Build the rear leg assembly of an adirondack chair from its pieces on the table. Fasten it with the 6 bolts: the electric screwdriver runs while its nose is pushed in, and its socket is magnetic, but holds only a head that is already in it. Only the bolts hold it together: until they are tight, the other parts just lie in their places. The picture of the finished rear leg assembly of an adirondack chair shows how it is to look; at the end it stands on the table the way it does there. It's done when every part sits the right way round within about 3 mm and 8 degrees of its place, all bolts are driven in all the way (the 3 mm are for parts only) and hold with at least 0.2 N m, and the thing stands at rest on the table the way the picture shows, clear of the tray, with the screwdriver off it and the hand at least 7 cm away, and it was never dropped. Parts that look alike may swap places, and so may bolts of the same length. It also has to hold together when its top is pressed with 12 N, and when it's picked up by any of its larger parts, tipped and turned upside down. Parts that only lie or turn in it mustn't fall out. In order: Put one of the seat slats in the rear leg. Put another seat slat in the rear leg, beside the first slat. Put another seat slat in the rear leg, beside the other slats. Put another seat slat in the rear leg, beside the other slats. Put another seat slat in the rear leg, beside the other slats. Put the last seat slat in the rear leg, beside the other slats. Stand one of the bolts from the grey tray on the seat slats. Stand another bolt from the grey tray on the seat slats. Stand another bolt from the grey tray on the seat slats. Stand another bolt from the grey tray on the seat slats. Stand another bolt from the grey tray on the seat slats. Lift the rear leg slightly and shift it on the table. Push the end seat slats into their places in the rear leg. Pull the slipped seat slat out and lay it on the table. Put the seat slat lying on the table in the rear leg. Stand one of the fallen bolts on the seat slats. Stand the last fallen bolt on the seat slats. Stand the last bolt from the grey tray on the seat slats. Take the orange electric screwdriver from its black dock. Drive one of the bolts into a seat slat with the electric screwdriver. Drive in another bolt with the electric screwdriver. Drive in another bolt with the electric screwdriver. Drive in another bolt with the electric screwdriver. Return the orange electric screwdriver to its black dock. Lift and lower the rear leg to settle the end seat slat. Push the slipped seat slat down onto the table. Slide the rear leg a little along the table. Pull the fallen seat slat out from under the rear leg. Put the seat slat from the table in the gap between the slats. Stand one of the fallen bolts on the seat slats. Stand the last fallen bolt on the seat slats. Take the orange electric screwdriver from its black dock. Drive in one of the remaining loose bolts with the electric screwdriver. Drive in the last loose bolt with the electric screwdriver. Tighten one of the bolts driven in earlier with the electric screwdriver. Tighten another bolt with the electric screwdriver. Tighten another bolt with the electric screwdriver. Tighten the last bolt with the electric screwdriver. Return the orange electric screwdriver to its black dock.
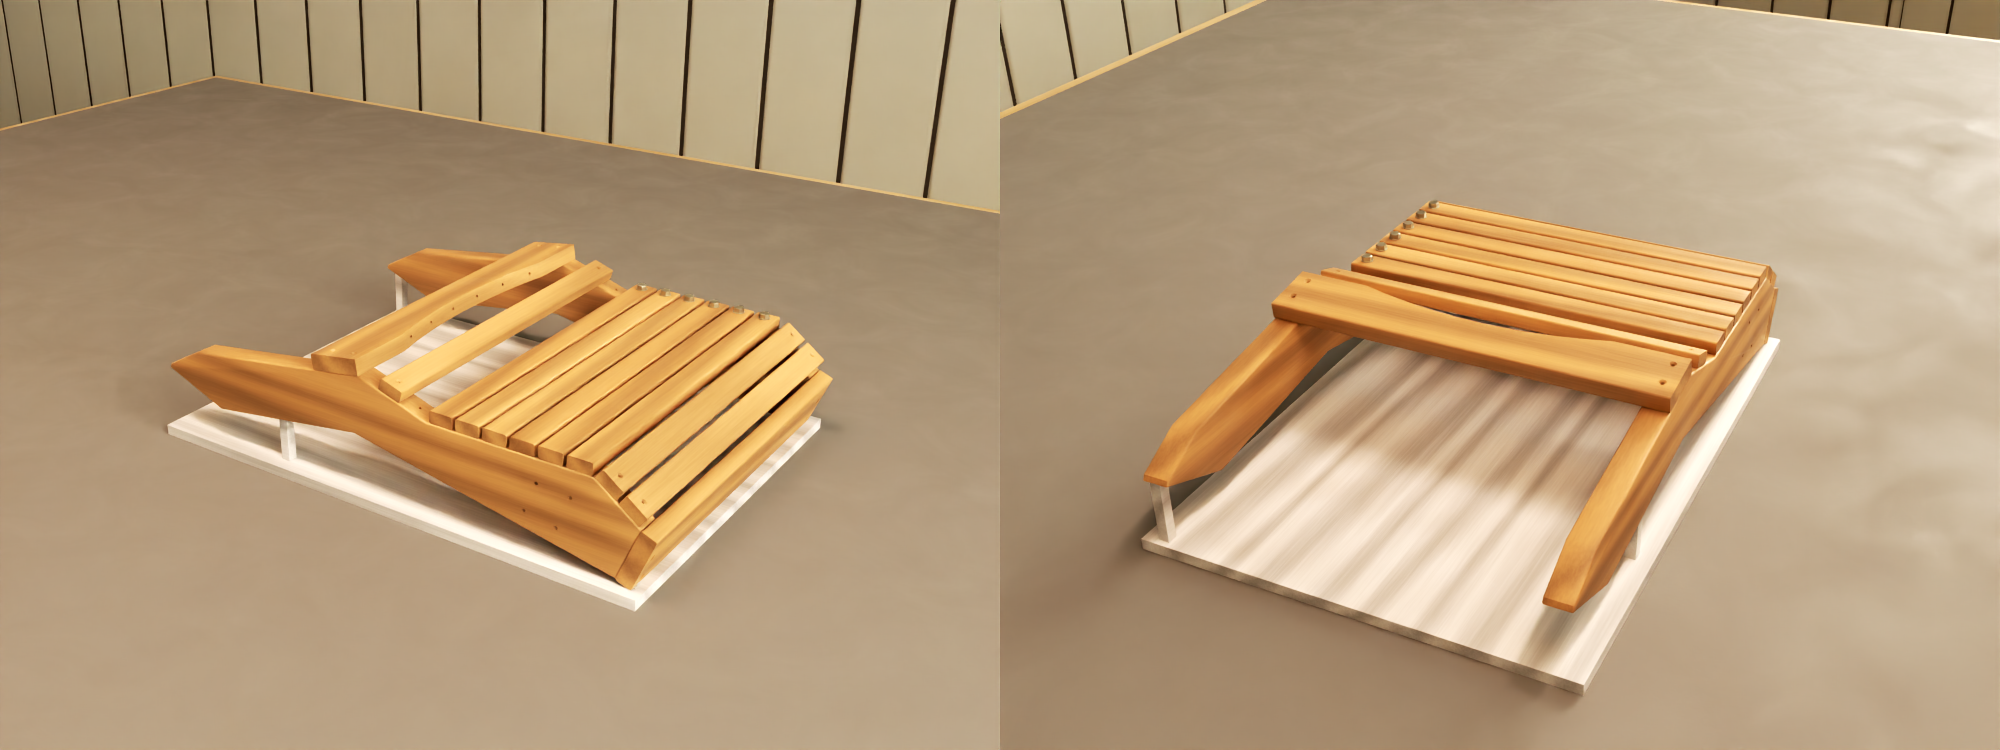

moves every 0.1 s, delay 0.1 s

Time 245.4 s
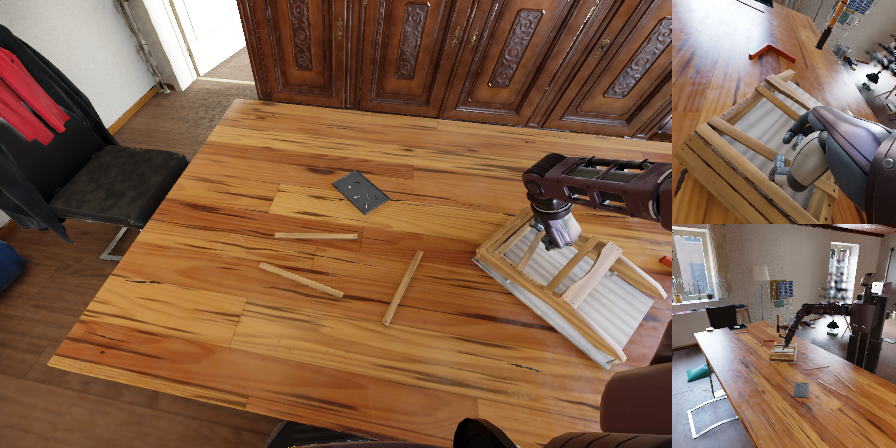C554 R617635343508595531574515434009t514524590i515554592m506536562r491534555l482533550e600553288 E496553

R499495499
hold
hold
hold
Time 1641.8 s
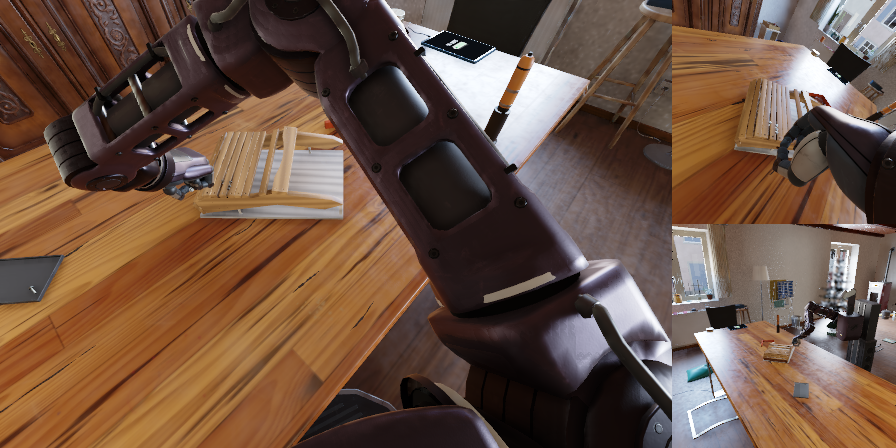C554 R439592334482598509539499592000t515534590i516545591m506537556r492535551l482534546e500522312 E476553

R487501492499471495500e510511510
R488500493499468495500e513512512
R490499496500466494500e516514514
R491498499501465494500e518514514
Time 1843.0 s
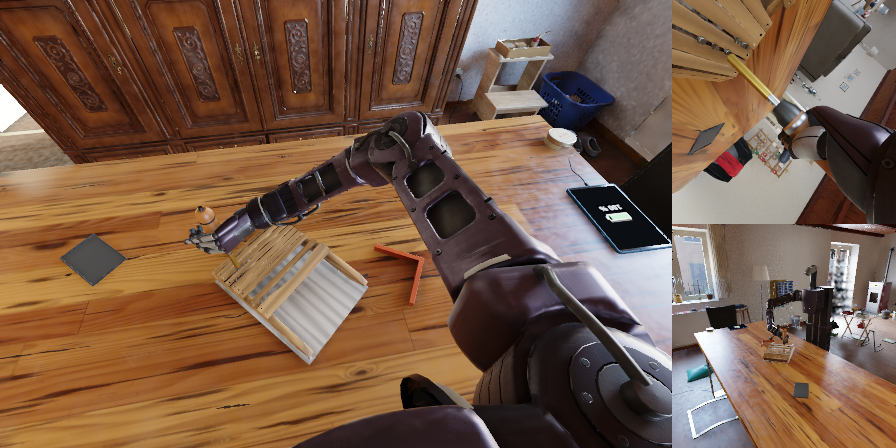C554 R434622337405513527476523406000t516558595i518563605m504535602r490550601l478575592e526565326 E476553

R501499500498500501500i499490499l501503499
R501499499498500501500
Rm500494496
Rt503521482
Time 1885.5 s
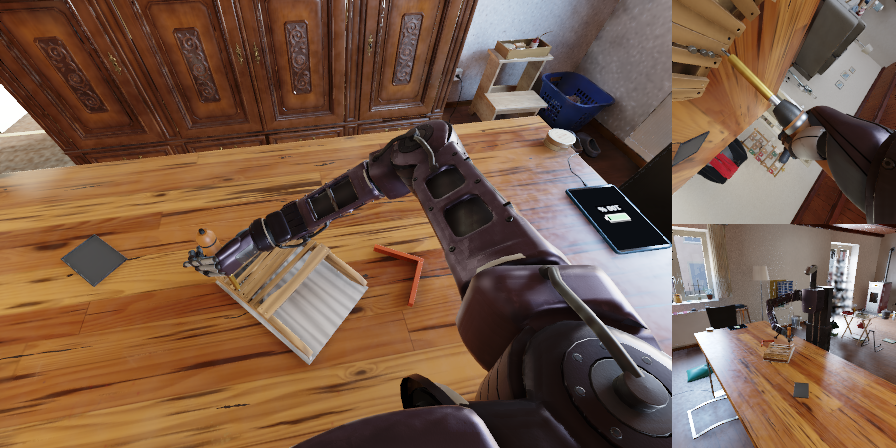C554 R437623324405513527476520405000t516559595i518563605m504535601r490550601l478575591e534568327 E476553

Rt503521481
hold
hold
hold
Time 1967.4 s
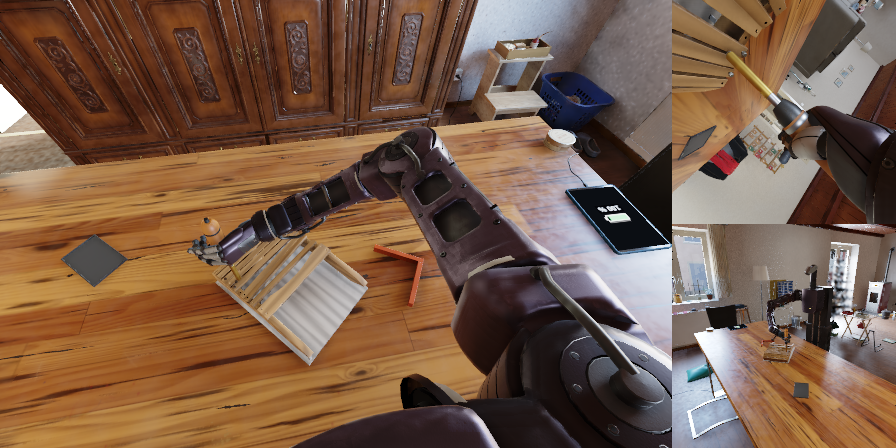C554 R436625332404510527475518405000t516560594i518564605m504534601r490550601l477572592e530571326 E476553

R500503499l502499500
R500503499t503520482
R500504499l501500500
hold
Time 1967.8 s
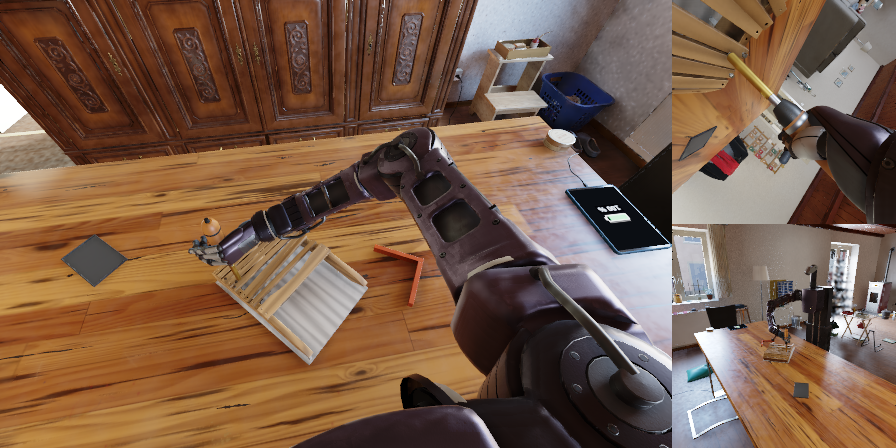C554 R436625332404511527475518405000t516560594i518564605m504534600r490550601l479572592e530571326 E476553

Rl500501500
Rl500501500
Rm500496498
Rl501500500
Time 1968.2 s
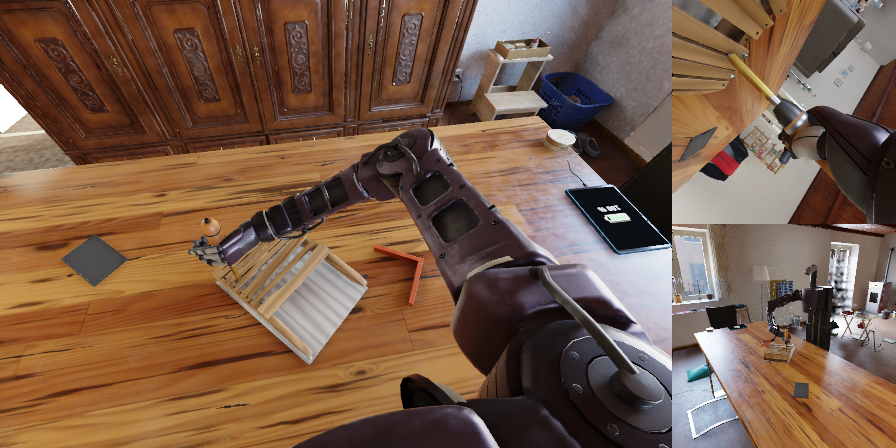C554 R436626332404511527475518405000t516560594i518564605m504534600r490550601l478573592e530571326 E476553

R500500499
R500499498
R500498498t503520482l501500500
R500497499
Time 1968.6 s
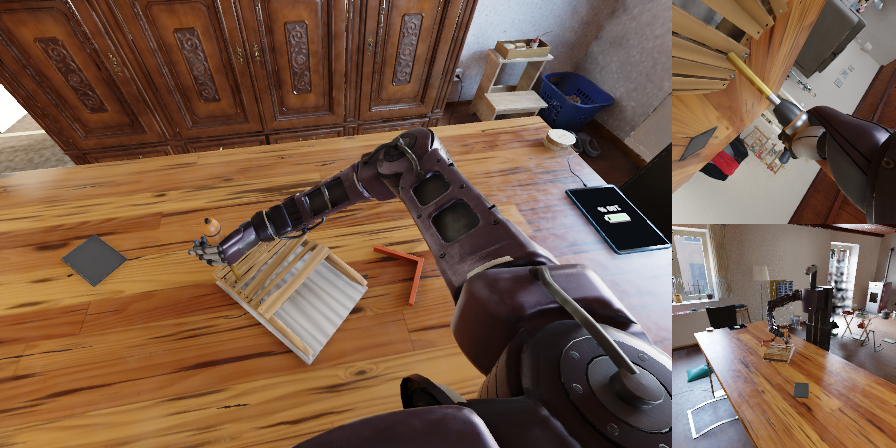C554 R436626332404511527475518405000t516560594i518564605m504534601r490550601l478573592e530571326 E476553

R500495499l500501500
R499493499
R500493498
R500493499m500496498l501500500
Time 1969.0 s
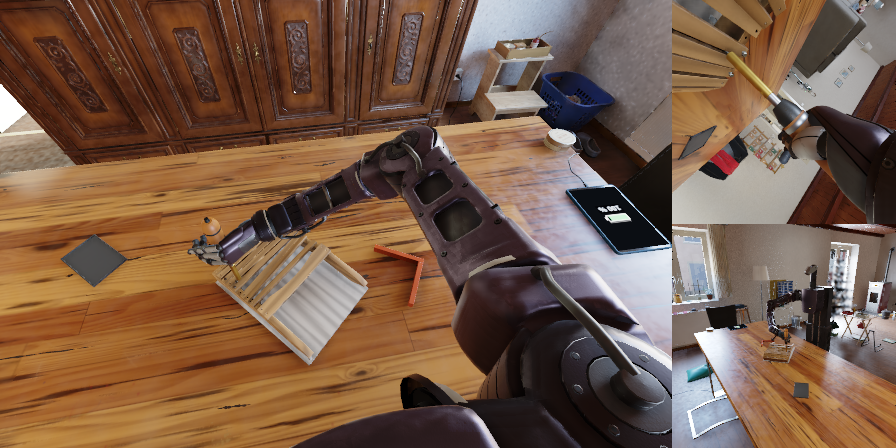C554 R436624332404510527475518405000t516560594i518564605m504534601r490550601l478574592e531570326 E476553

R500493499t503520483
R499493499
R499494498
R500494498
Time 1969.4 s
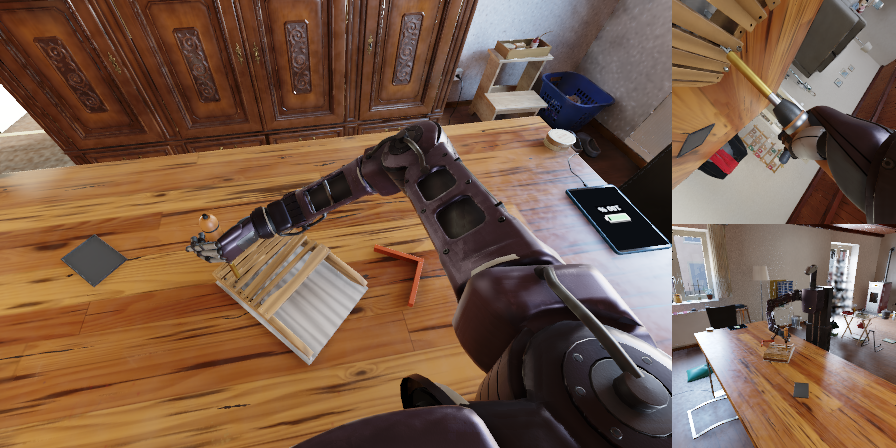C554 R436622332404510527475518405000t516560594i518564605m504534601r490550601l478574592e531568326 E476553

R500495498
hold
hold
hold
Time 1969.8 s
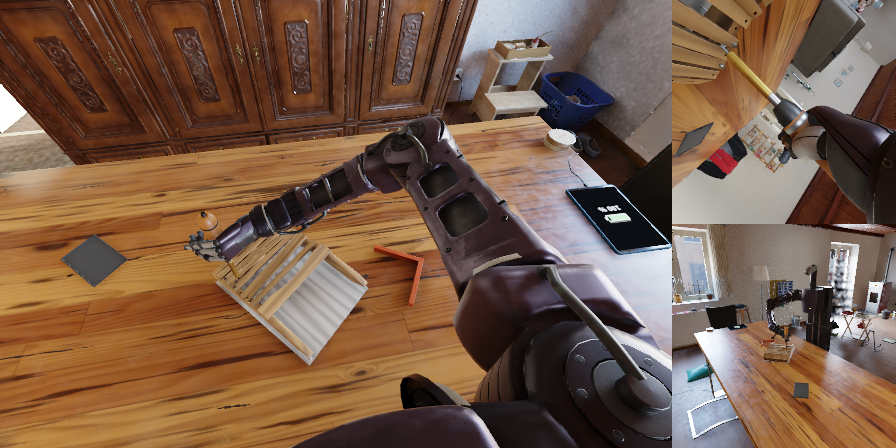C554 R436621332404510527475518405000t516559594i518563605m504534601r490550601l478574592e532567327 E476553

hold
Rl501501500
hold
Rm500497498
hold
Rl500501500
hold
hold
Ri500491499
Rm500497499
hold
hold
Rm500496498
hold
hold
hold
hold
hold
hold
hold
hold
hold
hold
hold
hold
Rt503520483
hold
Rl501501500
hold
hold
hold
hold
hold
Ri499491499
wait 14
Rl500502500
Rt503519483
hold
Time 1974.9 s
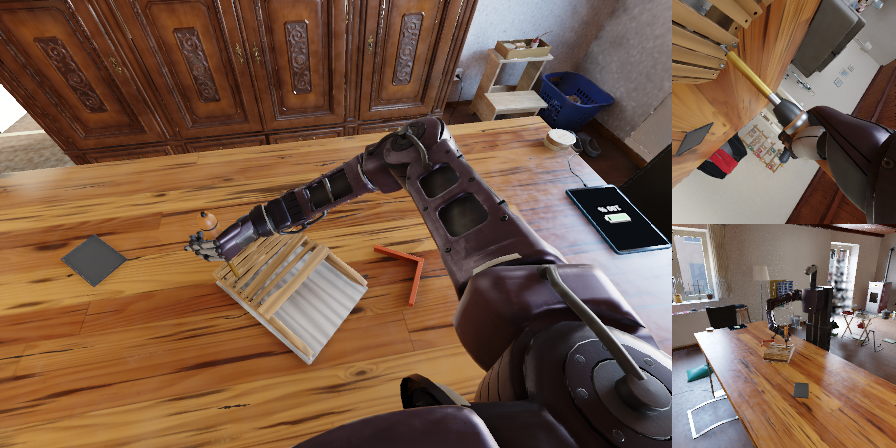C554 R436621332404510527475518405000t516559594i518564605m504535601r490550601l478576591e532567326 E476553

Rl501500500
Rt503520482i500490499m500493496l499496501
Rt503520483m500494496l502496501
Rl502498501
Ri500489499m500495497
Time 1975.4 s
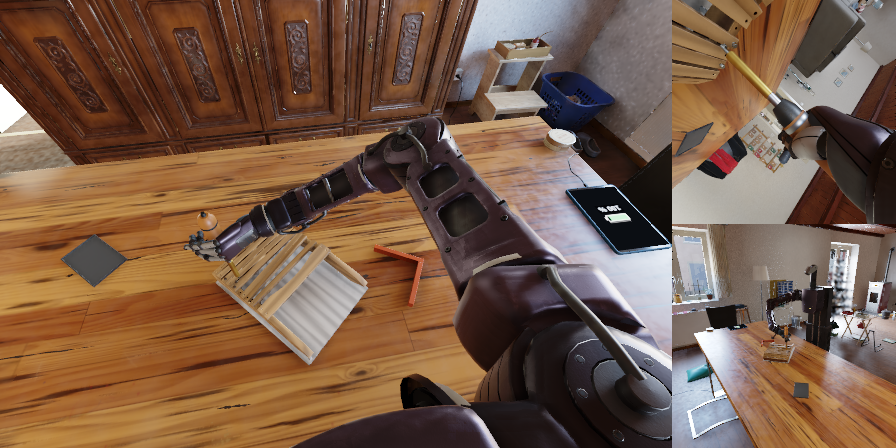C554 R436621332404510527475518405000t516560594i518564605m504534601r490550601l477573592e532567326 E476553

hold
Rm500496499l501501500
Rl501502499
hold
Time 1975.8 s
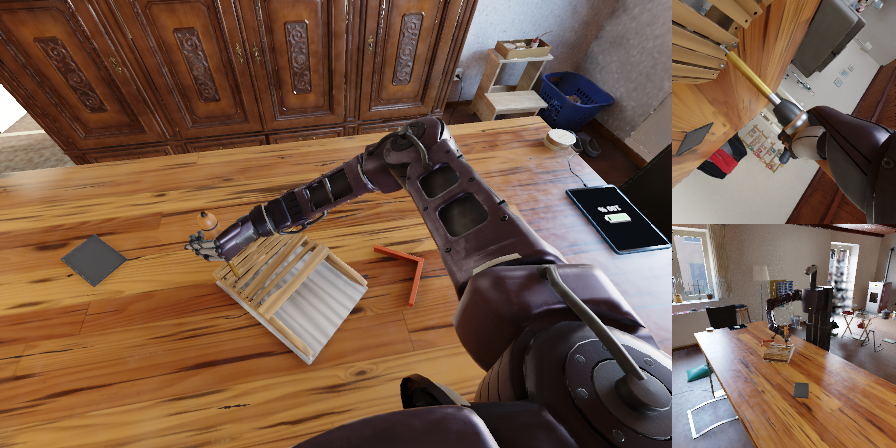C554 R436621332404510527475518405000t516559594i518563606m504534601r490550601l479573592e532567326 E476553

Ri499490499m500495497
Rt503521481m500494496l498498501
Rl498497501
hold
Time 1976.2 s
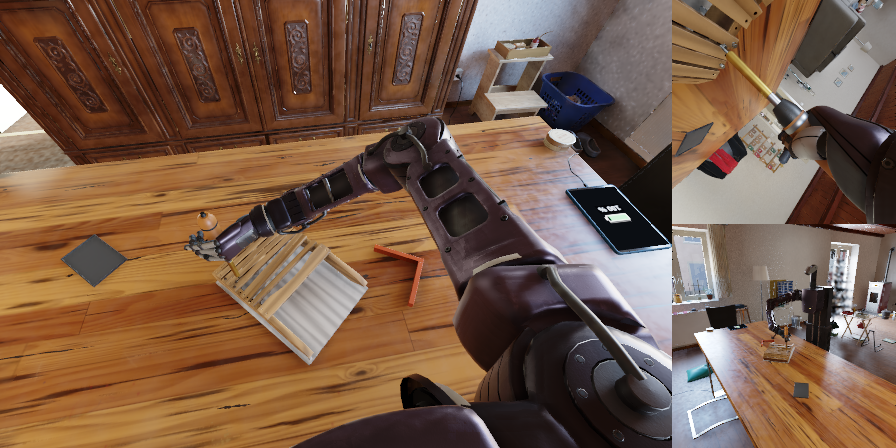C554 R436621332404510527475518405000t516560594i518564606m504534601r490550601l478574592e532567326 E476553

Rt503520483m500496498l503500500
Ri500489498
hold
Ri500490499l502501500
Ri500491499
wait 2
Rt502520483l501502500
hold
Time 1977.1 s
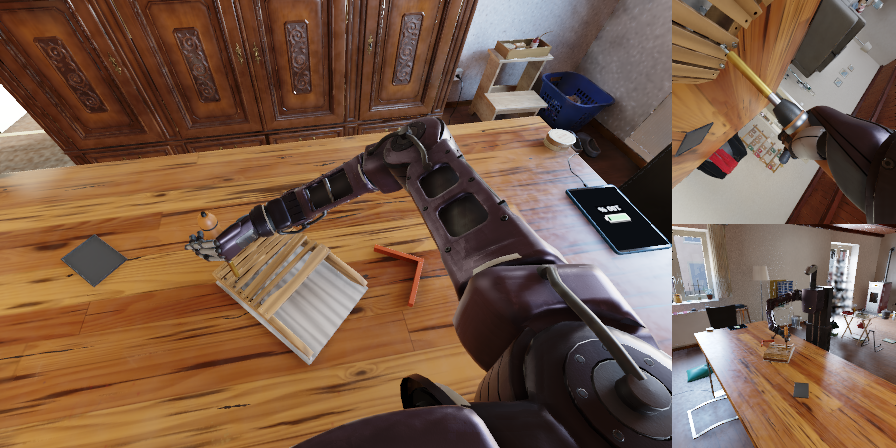C554 R436621332404510527475518405000t516559594i518563605m504534601r490550601l479573592e532567326 E476553

Rm500496498
Rl501500500
Rt503521481i500490499m500495497l498498501
hold
Rt503520483m500496498l502500500
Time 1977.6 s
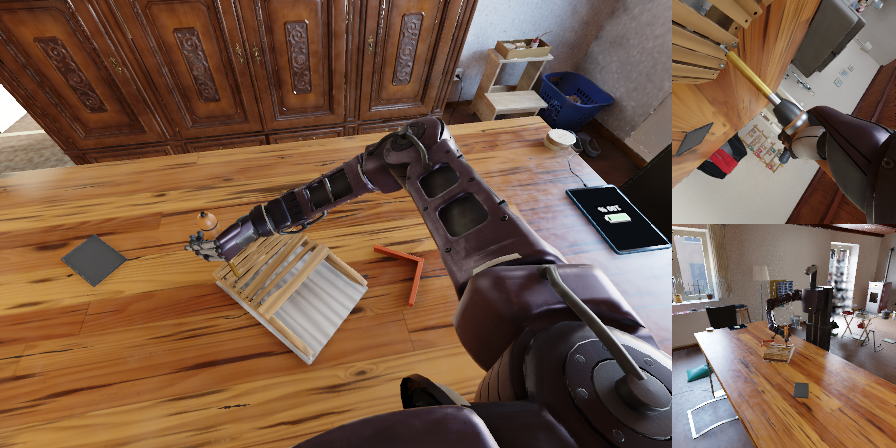C554 R436621332404510527475518405000t516559594i518563605m504534601r490550601l479574592e532567326 E476553

Ri499490499
Rl504501499
hold
Rt502520483
Rt503521482m500495497l497499501
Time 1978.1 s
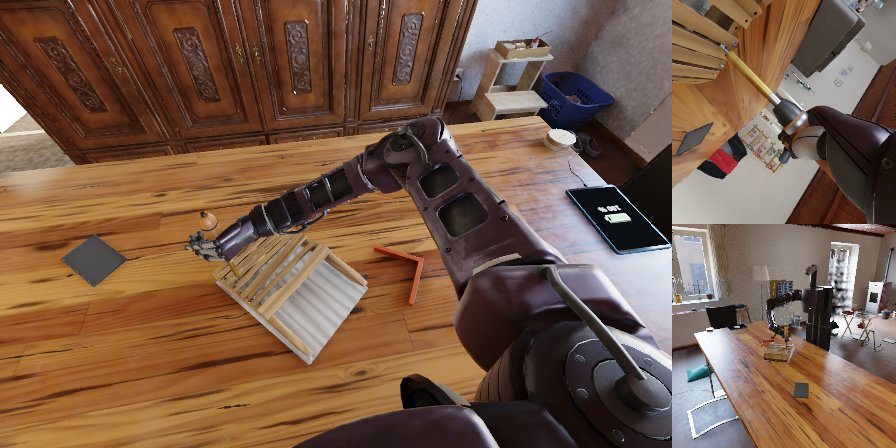C554 R436621332404510527475518405000t516559594i518563606m504535601r490550601l480573592e532567326 E476553

hold
Rt503520483m500496498l501500500
Rl504501499
hold
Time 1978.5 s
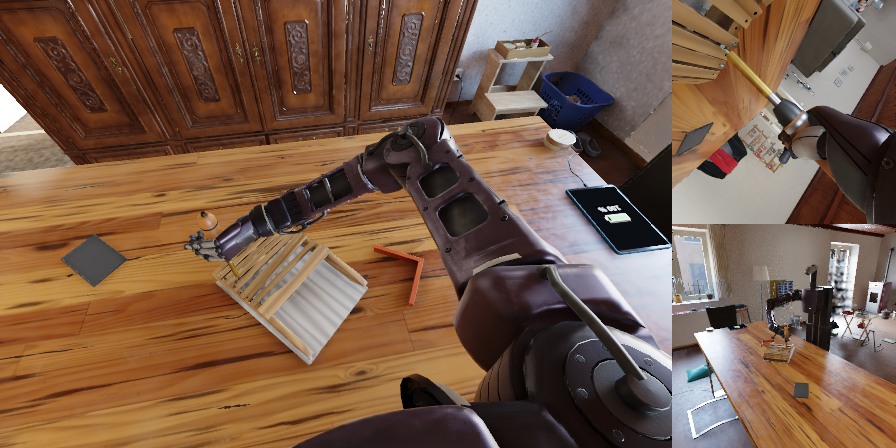C554 R436621332404510527475518405000t516559594i518563606m504534601r490550601l478573592e532567326 E476553

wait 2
Rl501503499
hold
R501498497t502520483
R503497495
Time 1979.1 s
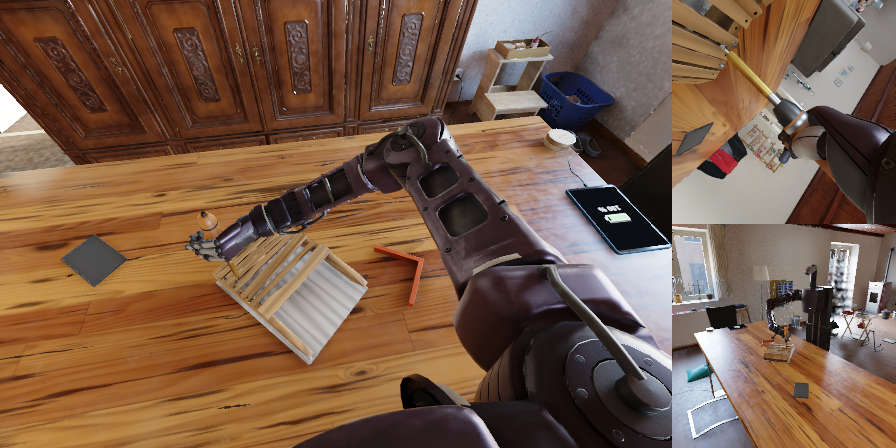C554 R436621332404510527475518405000t516559594i518563606m504535601r490550601l480573592e532567326 E476553

R506495490
R509495486l502501500
R510495483
R511496482m500497498r500499500
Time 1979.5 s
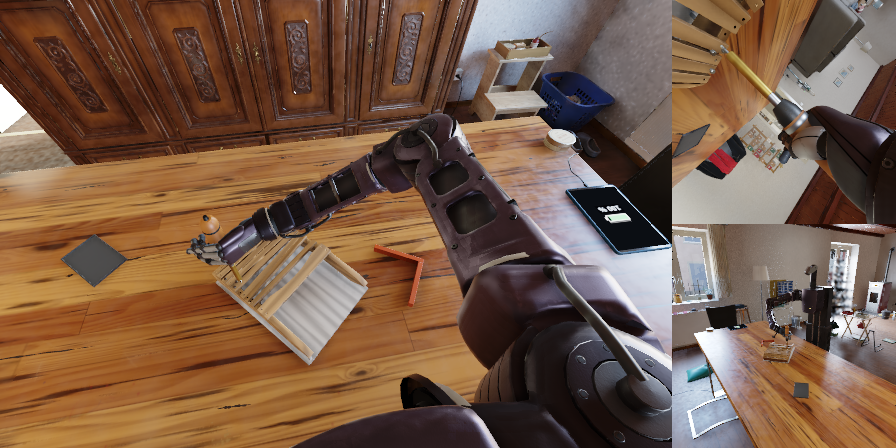C554 R439619328404510527475518405000t516559594i518563606m504535601r490550601l480574592e535566327 E476553

R510497482
R509497483
R506497488r500501500
R503498492
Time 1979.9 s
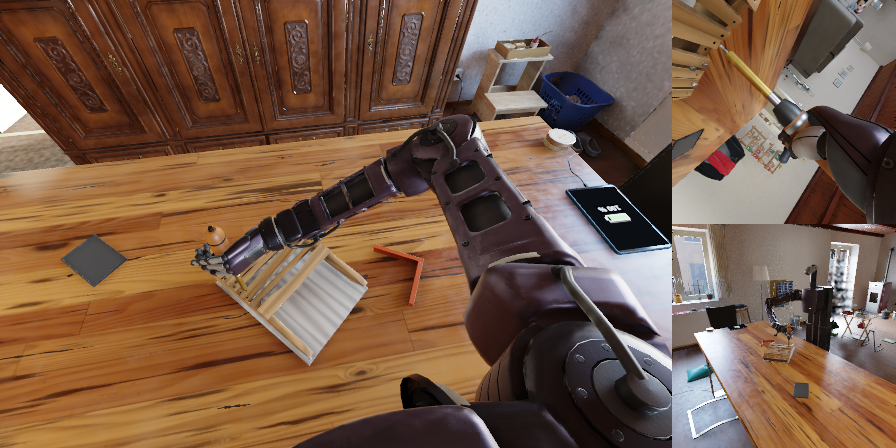C554 R443618322404510527475518405000t516559594i518563606m504535601r490550601l480574592e541567327 E476553

hold
R500499497m500497499r500498500
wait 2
Rm500496498r499502501
Rr499504501
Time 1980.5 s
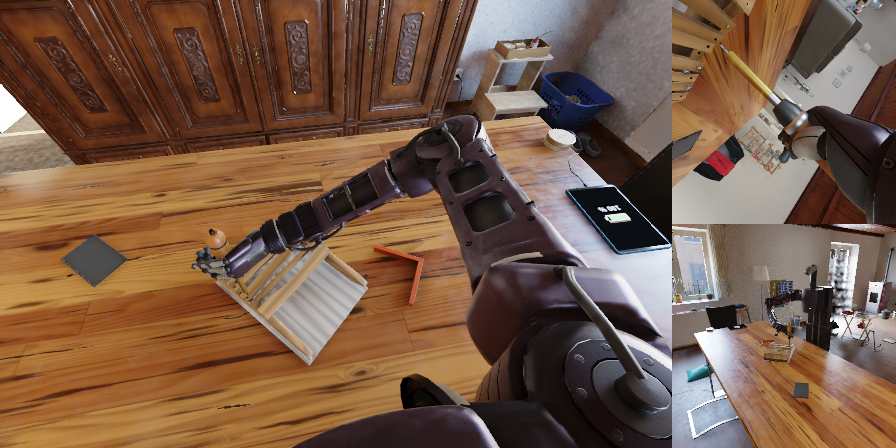C554 R443618321404510527475518405000t516559594i518563606m504535602r490549601l480574592e542567327 E476553

hold
Rt504521482m500494497r500501500l497498501
Rr500498499
Rt503520483m500495498r500497499l502499500
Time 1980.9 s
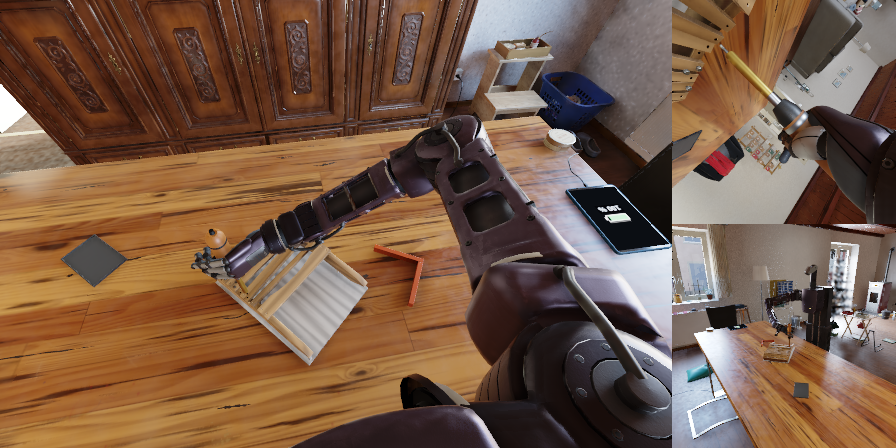C554 R443618321404510527475518405000t516559594i518563606m504535602r490553602l478574592e542567327 E476553

Rl504501499
Rt502520483
Rm500495497r500501500
Rt503521482m500494496l497499501
Rl497498501
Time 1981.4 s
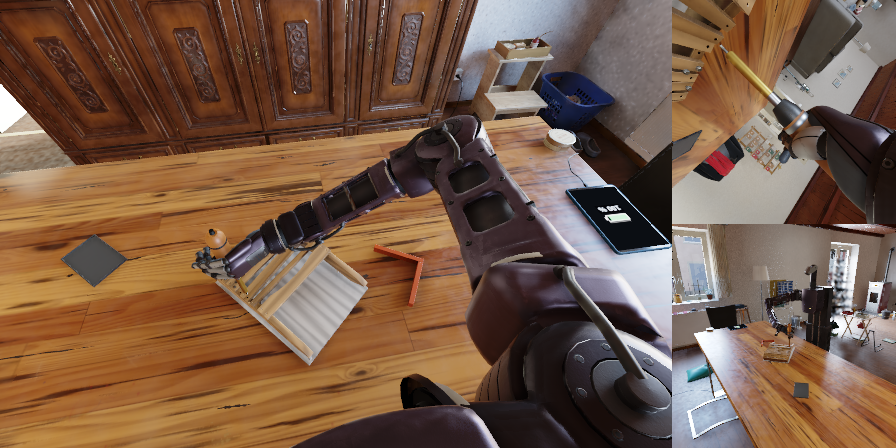C554 R443618321404510527475518405000t516559594i518563606m504535602r490551601l480573592e542567327 E476553

Rr500498500l498498501
Rt502520483m500496498l504501499
Rl505502499
Rr500503501l505502499
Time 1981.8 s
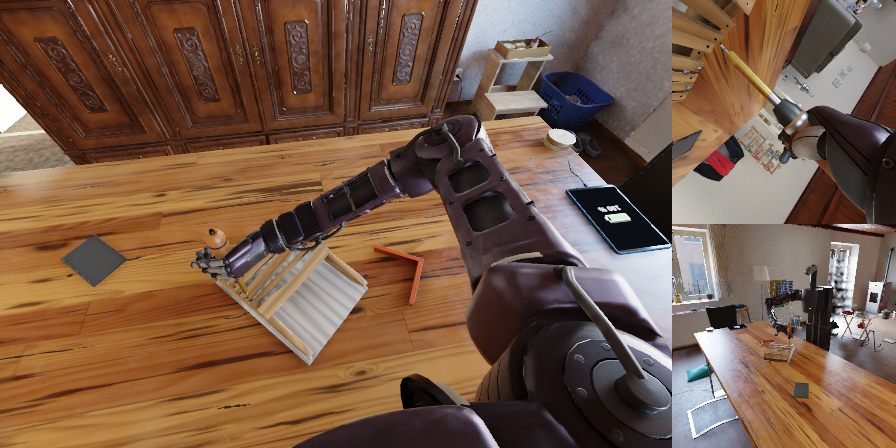C554 R443618321404510527475518405000t516559594i518563606m504534601r490550601l479572592e542567327 E476553

Rr499504501
Rl502501500
Rm500497498r499500500
Rr500498499
Rl501501500
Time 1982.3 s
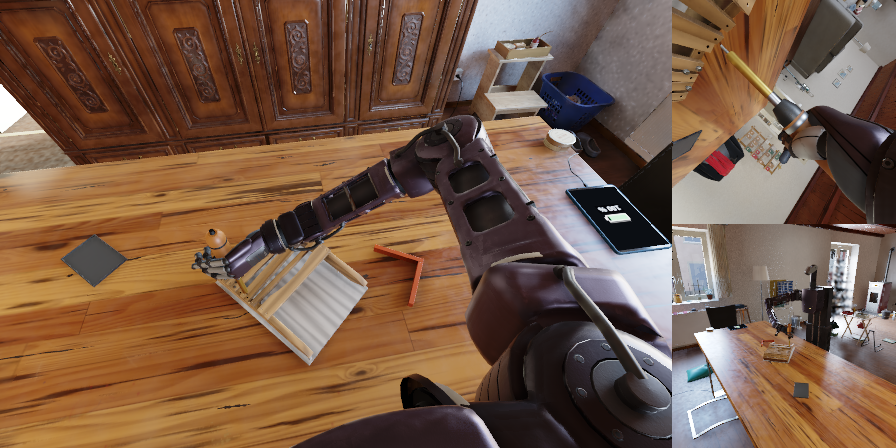C554 R443618321404510527475518405000t516559594i518563606m504535601r490551601l480574592e542567327 E476553

Rr500500499
Rr499500500
Rr500498500
hold
Rr500498500
Rm500497499r500502501
Rr499504501
Rl502501500
Rt503519484m500496498r500501500
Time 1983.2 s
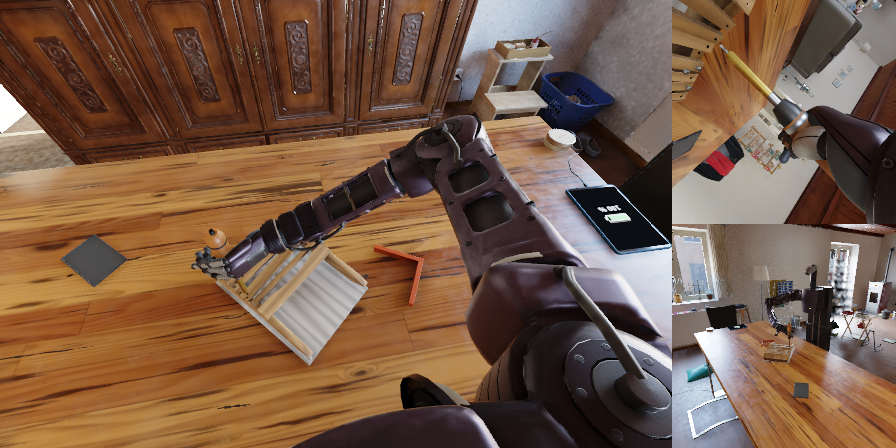C554 R443618321404510527475518405000t516559594i518563606m504535602r490551602l480575591e542567327 E476553

Rr500498499l502501500
Rr500497499
Rr500497499
Rt503521482m500494497l497498501
Rr500499500
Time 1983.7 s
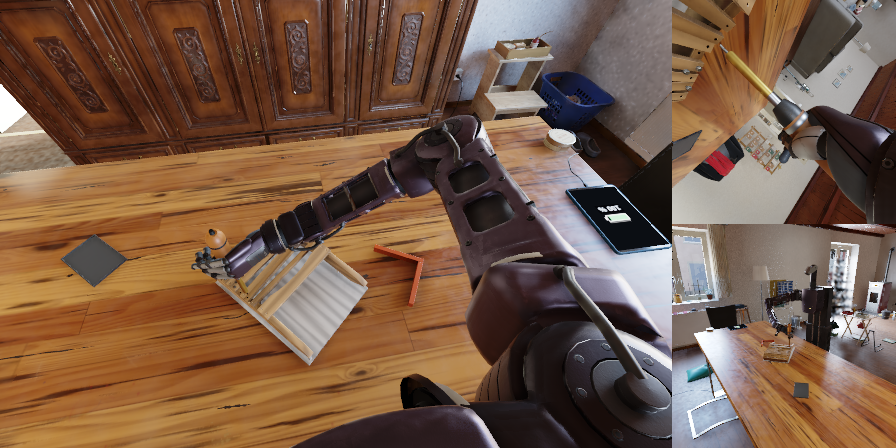C554 R443618321404510527475518405000t516559594i518563606m504535602r490551601l480575591e542567327 E476553

Rr500501501
Rt502520484m500496498r500502501l505500500
Rr500503501l506501499
Rt502520483r499503501l505501499
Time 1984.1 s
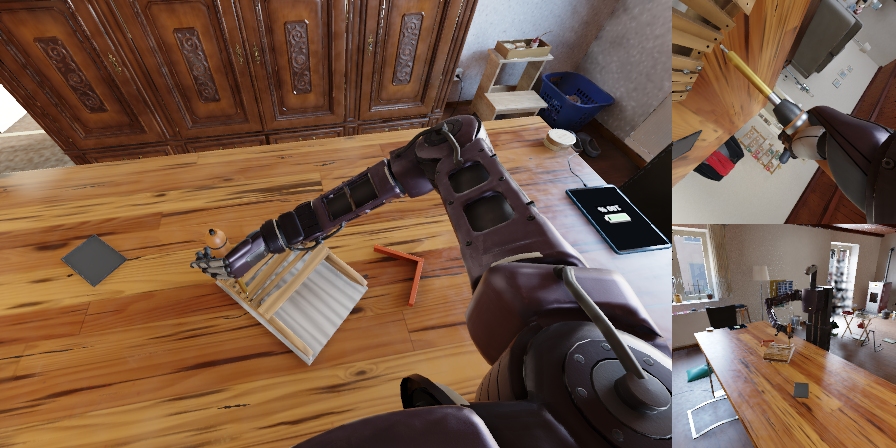C554 R443618321404510527475518405000t516559595i518563606m504535602r490551601l478573592e542567327 E476553

Rr499501500l502501499
hold
Rt503520483
Rr500499500l501503499
hold
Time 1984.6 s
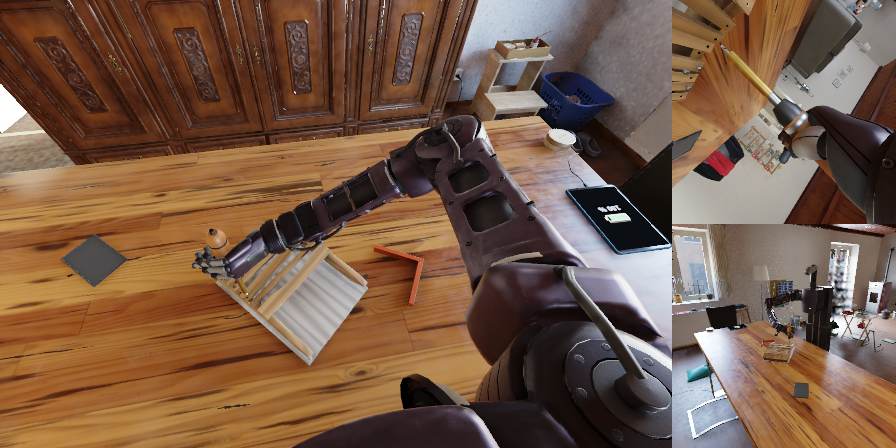C554 R443618321404510527475518405000t516559594i518563606m504535602r490552602l480573592e542567327 E476553

hold
Rr500501500
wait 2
Rr500497499
hold
Rt502519484
Rr499500500
